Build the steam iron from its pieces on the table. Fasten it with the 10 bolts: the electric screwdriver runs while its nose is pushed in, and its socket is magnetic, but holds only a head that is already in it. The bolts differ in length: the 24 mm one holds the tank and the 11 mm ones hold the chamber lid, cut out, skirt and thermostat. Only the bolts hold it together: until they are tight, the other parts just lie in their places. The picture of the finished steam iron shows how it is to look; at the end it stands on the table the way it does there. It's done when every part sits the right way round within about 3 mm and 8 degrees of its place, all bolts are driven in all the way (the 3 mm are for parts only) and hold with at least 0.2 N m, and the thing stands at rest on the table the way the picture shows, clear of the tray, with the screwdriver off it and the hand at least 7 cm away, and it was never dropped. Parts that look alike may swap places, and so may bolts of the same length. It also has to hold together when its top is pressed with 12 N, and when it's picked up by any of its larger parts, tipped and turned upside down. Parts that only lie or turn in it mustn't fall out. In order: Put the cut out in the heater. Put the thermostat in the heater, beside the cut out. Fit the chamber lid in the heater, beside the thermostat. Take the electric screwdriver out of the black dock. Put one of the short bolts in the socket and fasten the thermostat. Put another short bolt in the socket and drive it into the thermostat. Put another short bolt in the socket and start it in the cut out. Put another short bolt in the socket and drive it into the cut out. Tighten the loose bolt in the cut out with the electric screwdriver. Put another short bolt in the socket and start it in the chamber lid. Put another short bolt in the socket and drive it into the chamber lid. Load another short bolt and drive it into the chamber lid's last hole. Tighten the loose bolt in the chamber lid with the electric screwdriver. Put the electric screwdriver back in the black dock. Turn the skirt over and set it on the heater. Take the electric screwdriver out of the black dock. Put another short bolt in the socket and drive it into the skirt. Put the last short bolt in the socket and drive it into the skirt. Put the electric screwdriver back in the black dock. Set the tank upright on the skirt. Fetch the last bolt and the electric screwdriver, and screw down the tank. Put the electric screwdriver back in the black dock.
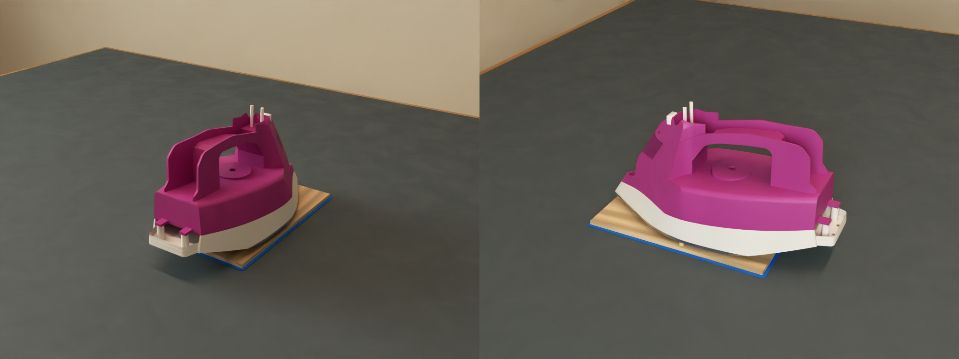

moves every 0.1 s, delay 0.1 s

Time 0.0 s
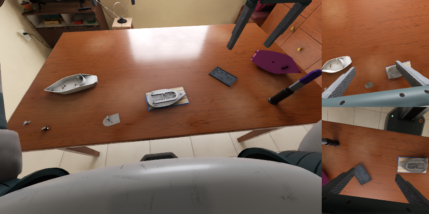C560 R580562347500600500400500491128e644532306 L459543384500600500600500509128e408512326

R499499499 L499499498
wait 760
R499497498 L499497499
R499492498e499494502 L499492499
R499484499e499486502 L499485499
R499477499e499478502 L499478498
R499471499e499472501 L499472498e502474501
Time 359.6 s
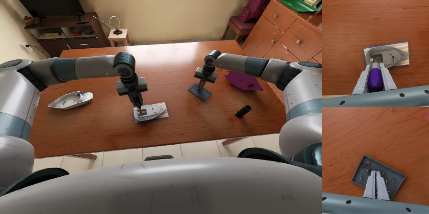C560 R573668382500600500589500455002e626575321 L470637334501600501598499521029e386571319

hold
hold
hold
R500500499500500500506
hold
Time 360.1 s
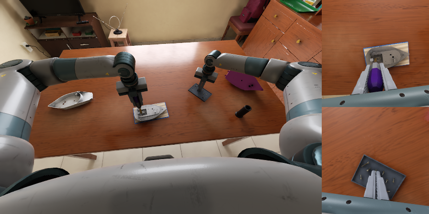C560 R573668382500600499589500455001e626575321 L470637334501600501598499521029e386571319

hold
hold
hold
hold
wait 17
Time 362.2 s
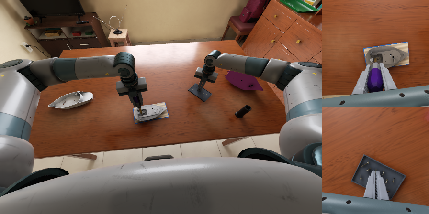C560 R573668382500600499589500455002e626575321 L470637334501600501598499521029e386571319

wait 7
R499500499500500499490
R499493499 L499496499
R499484499500500500500 L500486499
R495472497499493504500 L505472501500502500500
R489464492498484510500 L513458504501504500500
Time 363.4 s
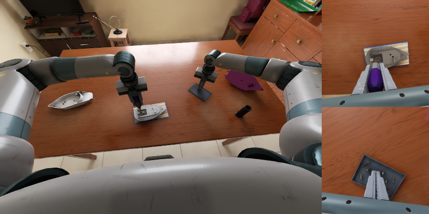C560 R573667382501600499589499455001e626574321 L470636334501600500598499521029e386570319

R481466486498473517500 L527451510501508500500
R474473481499465522500 L539453515500512500500
R470483479501461525500 L549459520500516500500
R469489480504460527500 L554464523500520500500
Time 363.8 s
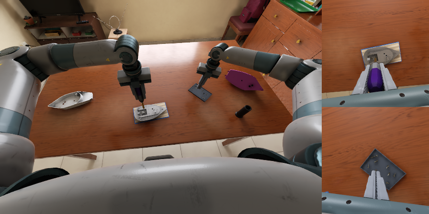C560 R568656378486599496597513479001e632571318 L478622336501600501599499514029e393562325

R471492482507461528500 L556469524501523500500
R473493483509461529500 L557472525501525500500
R474494484512462530500 L558475525501525499500
R476495485515464531500 L559479526501523499500
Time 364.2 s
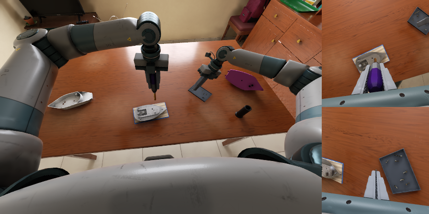C560 R557653372459591489587542524001e635575312 L496612344501600500599499488029e412554333

R476496486518466531500 L559487525501519499500
R476496486520468532500 L558496524501515499500
R476495486522470532500 L546506519501510499500
R476495486524472533500 L530515512501507499500
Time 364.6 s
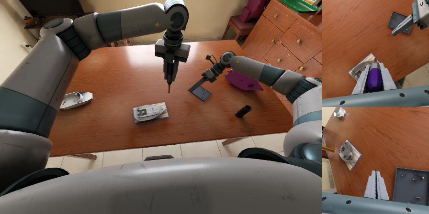C560 R550652367435574483550559563001e636583307 L516607353501600500594499465029e432550337

R475495486526475533500 L513519506
R473496485528477534500 L503519502
R469496484530480534500 L500514500
R468497482531483534500 L499510499
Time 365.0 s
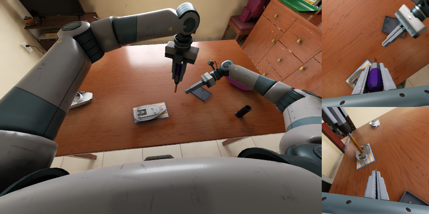C560 R541651363417551478506547588001e633595303 L524613357502600500591499459029e440553337

R466498483529487532500
R467500484526490528500
R469501487518494520500
R474502489511496511500
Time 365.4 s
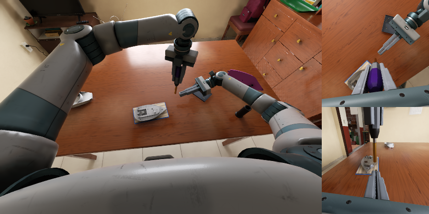C560 R531650358406526476478512597001e626609299 L524616357502600500591499459029e440555337

R481501492
R488501495
hold
R497500498
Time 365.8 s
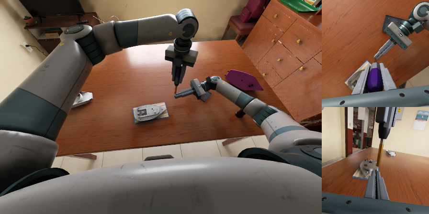C560 R524651356405519475474500597001e622614298 L524616357502600500591499459029e440555337

hold
hold
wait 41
L499499498500500501500
L499502497500500502500
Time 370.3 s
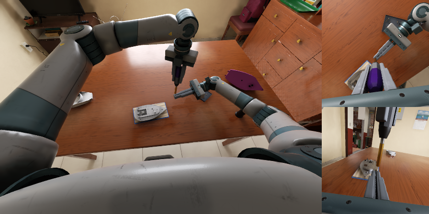C560 R523651355405519475474500597001e622614298 L524616357502600500591499459029e440555337

L499505495500499503500
L499506496
L499505497
R499498499 L499503498
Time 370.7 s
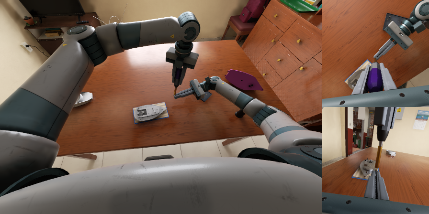C560 R523651355405519475474500597001e621614298 L524618356499600500592501460029e442555337

L499502498
hold
hold
hold
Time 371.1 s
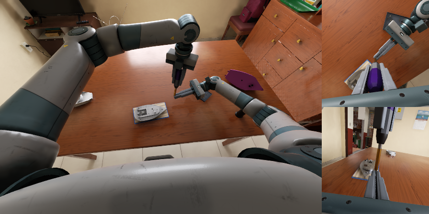C560 R523651355405519475474500597001e622614298 L524619356499600500592501460029e442556337

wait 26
L499500499
L499500499500496500500
L499500499500488500500
L499499499500480500500
L499499498501474500500
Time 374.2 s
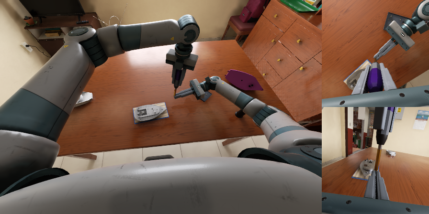C560 R523651355405519475474500597001e622614298 L524619356499600500593501464029e442556337

L499498498501471500500
L499498498501470500500
L499498499500470500500
L499498499500470500500
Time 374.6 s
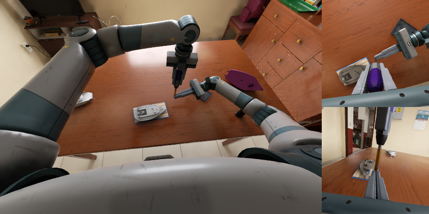C560 R523651355405519474474500597001e622614298 L524620356498600500600502495029e442557337

L499499499500469500500
L499499498500469500500
L499498498500469500500
L499498498500470500500
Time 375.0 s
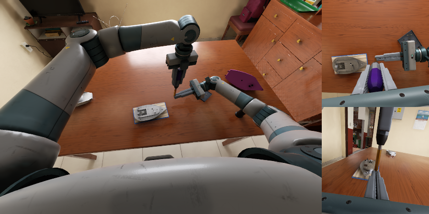C560 R523651355405519474474500597001e621614298 L524620356498600500595502531029e442557337

L499498498500470500500e501507499
L499498498500470500500
L499498498500474500500
L499499498500481500500
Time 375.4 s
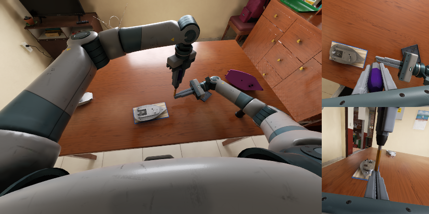C560 R523651355405519474474500597001e621614298 L524620356498600500579502562029e442559337

L499499498500493500500
L499499498500504499500
L499499498499512499500
L499499498499516499500
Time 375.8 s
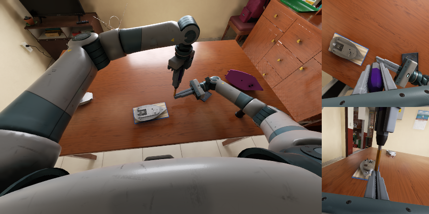C560 R523651355405519474474500597001e621614298 L524620356498600500569502572029e442560336

L499499499499515500500
hold
hold
hold
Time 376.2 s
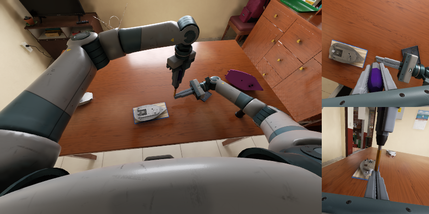C560 R523651355405519475474500597001e622614298 L524620356498600500580502560029e442559336

hold
hold
hold
hold
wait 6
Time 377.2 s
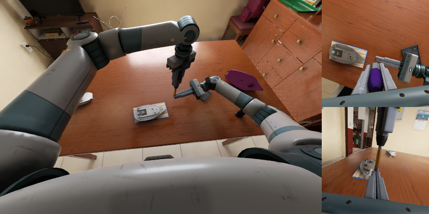C560 R523651355405519474474500597001e621614298 L524620356498600499581502559029e442559336

hold
hold
hold
hold
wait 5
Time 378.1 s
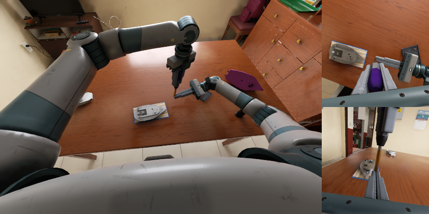C560 R523651355405519474474500597001e621614298 L524620356498600500580502559029e442559336

hold
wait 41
R499499499500500500514
R499499499500500500509
hold
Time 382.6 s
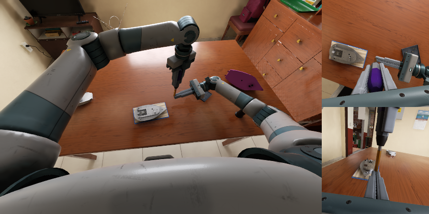C560 R523651355405519474474500597005e621614298 L524620356498600499581502559029e442559336

hold
R504500500 L499493498
R511502502501500499500 L499485498
R524504505504500496500 L492476496501501500500
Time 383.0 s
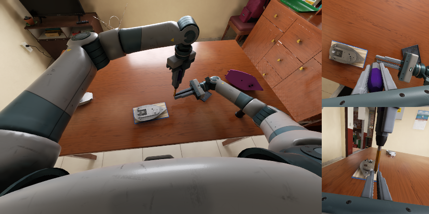C560 R523651355405519474474500597009e621614298 L524620356498600499581502559029e442559336

R537505509510499490500 L480470493500503500500
R548505513517496482500 L465472488500505500500e464480500
R554503516523493475500e530458509 L451480482500507499500e450479498
R555502517527490470503 L443490479500510499500
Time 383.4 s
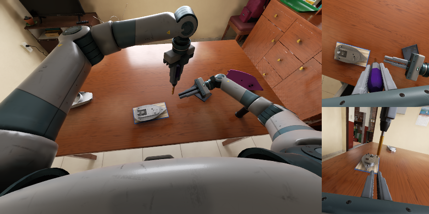C560 R534653358408530476473494596009e626610298 L518612354498600500582502557029e437554337

R553501516529488467503 L439498477499512500500
R550502515529485465496 L439503476499514500500
R549501514527483464500 L439508476499515500500
R549501515525481463500 L440511477500515500500
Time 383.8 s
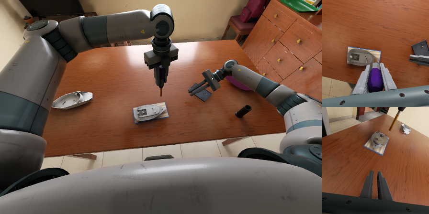C560 R552654364428567480455477587007e636594301 L500610347499600500589501546029e417551334

R551500516522480463500 L440515478499515500500
R555500518520480464500 L442519478499513500500
R560502519516481465500 L445523479499511500500
R555508517512483470500 L453526481500509500500
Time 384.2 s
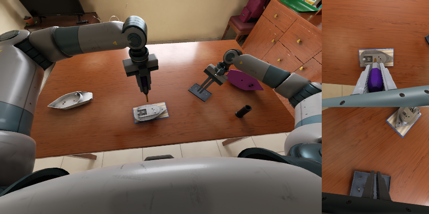C560 R569655369466594491428481567007e639583304 L480615340500600500595500530029e397555327

R542517513508486477500 L463529485500507500500
R526521508505491485500 L475528490e477515484
R513521503 L487524495
R505516500 L494517498
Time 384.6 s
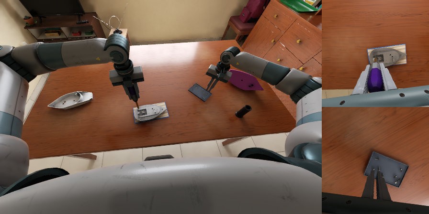C560 R585659374496600499415497552007e638581307 L467625336500600500598500522029e384561319

R501510499 L499510498
R499506498500500499500 L499505499
hold
hold
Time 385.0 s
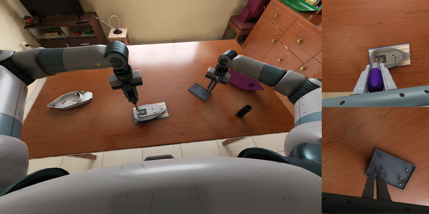C560 R587663375499600500414499551007e637582307 L465629335500600500598500521029e382562318

hold
L500498498
hold
hold
hold
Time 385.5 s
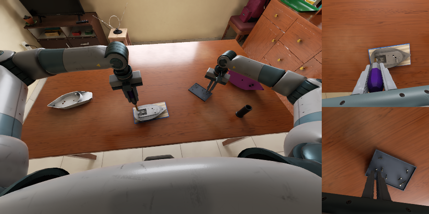C560 R586664375499600499414500551007e637582307 L465629335500600500598500521029e382563318

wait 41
L499499499
L499503500
L500506500
L500507500
L500505499
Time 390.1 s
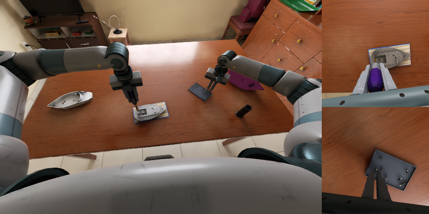C560 R586664375499600499414500551007e637582307 L465631335500600500598500521029e382563318

hold
hold
hold
hold
hold
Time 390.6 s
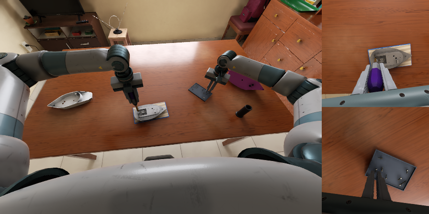C560 R586664375499600499414500551007e637582307 L465632335500600500598500521029e382564318

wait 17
L499499499
L499500500
hold
L500501499
L500500499
L500501499
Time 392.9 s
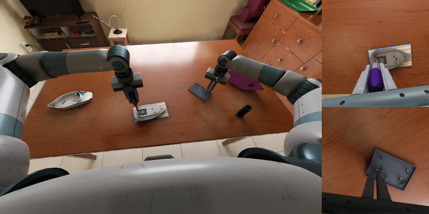C560 R586664375499600499414500551007e637582307 L465633336500600500598500521029e382565318

hold
hold
hold
hold
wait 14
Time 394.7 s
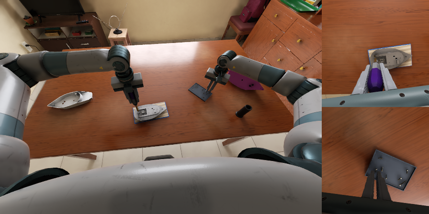C560 R586664375499600499414500551007e637582307 L465633336500600500598500521029e383565318

hold
hold
hold
hold
hold
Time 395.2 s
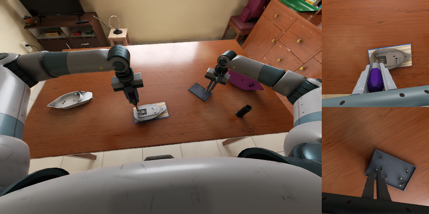C560 R586664375499600499414500551007e637582307 L465633336500600500598500521029e383565318

hold
L499499499
L499497499
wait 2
R500498499 L500498498
L500499498
L500500499
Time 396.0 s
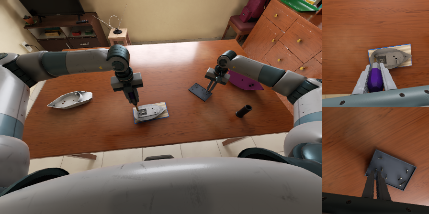C560 R586664375499600499414500551007e637582307 L465633336500600500598500521029e382565318

L499501499
L499501499
hold
hold
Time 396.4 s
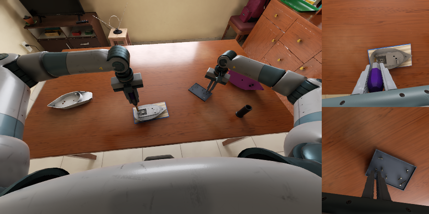C560 R587664375499600499414500551007e637582307 L465633336500600500598500521029e382565318

hold
L500498499
hold
hold
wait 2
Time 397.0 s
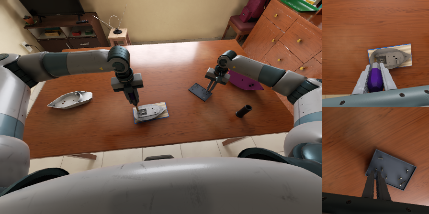C560 R587664375499600499414500551007e637582307 L466633336500600500598500521029e383565318

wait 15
L499499499
L499500498
L499501498
L499501498
L499501499
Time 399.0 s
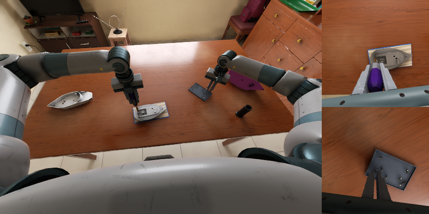C560 R587664375499600499414500551007e637582307 L465634335500600500598500521029e382565318

L499501499
hold
hold
hold
hold
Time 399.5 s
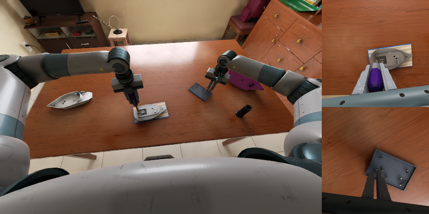C560 R586664375499600499414500551007e637582307 L465634336500600500598500521029e382566318

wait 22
L499501499
L499502499
L499504499
L499505499
hold
hold
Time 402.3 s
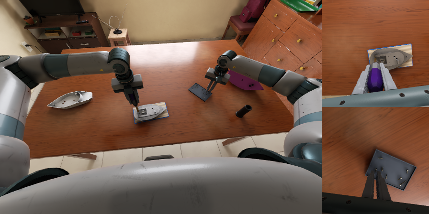C560 R586664375499600499414500551007e637582307 L465635336500600500598500521029e382566318

hold
hold
hold
hold
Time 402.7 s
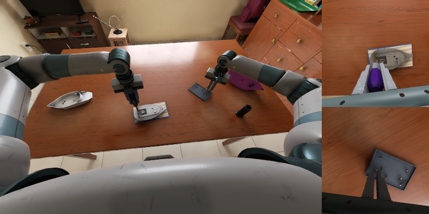C560 R586664375499600499414500551007e637582307 L465635336500600500598500521029e382566318

hold
hold
L499500499
L499497499
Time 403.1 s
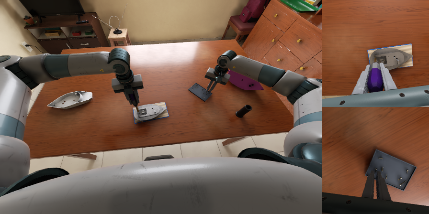C560 R586664375499600499414500551007e637582307 L465635336500600500598500521029e382566318

L499492499
L499489499
L500484499
L500479499
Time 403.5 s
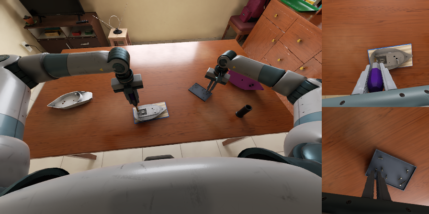C560 R586664375499600499414500551007e637582307 L465634335500600500598500521029e382566318

L500483498
hold
L499495499
hold
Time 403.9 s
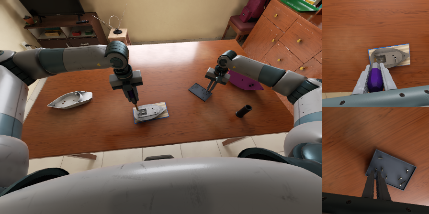C560 R587664375499600499414500551007e637582307 L465629336500600500598500521029e382563318

hold
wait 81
R499502499500501500500
R499505499500502500500
R499508499500503499500
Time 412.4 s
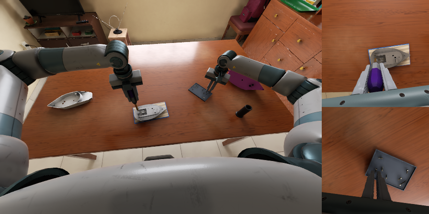C560 R587664375499600499414500551007e637582307 L465629336500600500598500521029e382562318

R499507500
R499506500
R499503499501500500500
hold
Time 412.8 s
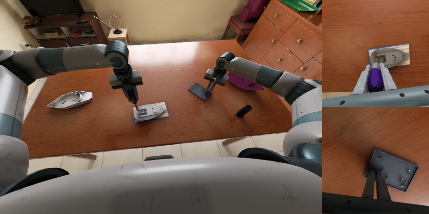C560 R586667375500600499416500554007e636584307 L465629336500600500598500521029e382562318

hold
hold
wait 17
R500500499500500500497
hold
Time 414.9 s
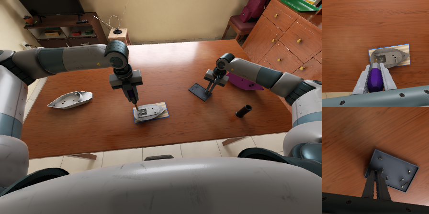C560 R586667375500600500415500553007e637584307 L465629336500600500598500521029e382562318

hold
hold
hold
R499499499
hold
